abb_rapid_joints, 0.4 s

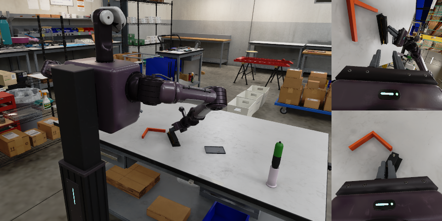R joints 78 38 -116 82 -9 20 -113, 561 -35 61, 21 76 -61, 96 -27 -2, 6. L joints 77 82 -109 124 -12 13 -30, 435 137 170, 37 -78 -50, 22 -45 86, 32. Torso joints 724. Base. Camera -654 -758 719, 79 51 -35, 55 -84 2
T_ROB_R: MoveAbsJ [77.7,38.4,-115.7,82.4,-9.2,19.8,-112.9], vmax, fine, tool0;
T_ROB_R: g_MoveTo 5.9;
T_ROB_L: MoveAbsJ [77.2,82.1,-108.6,123.5,-11.9,13.0,-29.8], vmax, fine, tool0;
T_ROB_L: g_MoveTo 31.8;
Set_torso [724.2];
Set_base [0.0,0.0,0.0];

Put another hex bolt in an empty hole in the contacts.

T_ROB_R: MoveAbsJ [66.9,40.6,-111.1,77.0,5.3,30.0,-115.8], vmax, fine, tool0;
T_ROB_R: g_MoveTo 0.0;
T_ROB_L: MoveAbsJ [77.2,82.1,-108.6,123.6,-11.9,13.0,-29.8], vmax, fine, tool0;
